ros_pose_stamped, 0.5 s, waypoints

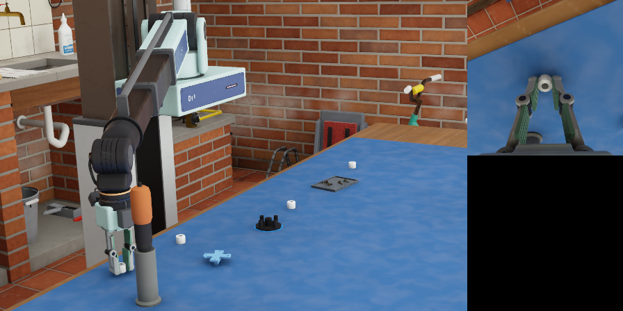R 436 -715 779, 0 0 -100, 30 95 0, 20. Base. Camera 1461 -1806 1379, -54 80 -25, 83 55 -4
pose: {position: {x: 0.4355, y: -0.7146, z: 0.7789}, orientation: {x: -0.152, y: -0.988, z: 0.001, w: 0.002}}
gripper: {position: 0.0196}
base: {forward: 0.0000, left: 0.0000, turn_left: 0.000}

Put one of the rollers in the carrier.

pose: {position: {x: 0.4599, y: -0.6638, z: 0.8208}, orientation: {x: -0.152, y: -0.988, z: -0.018, w: -0.003}}
gripper: {position: 0.0090}
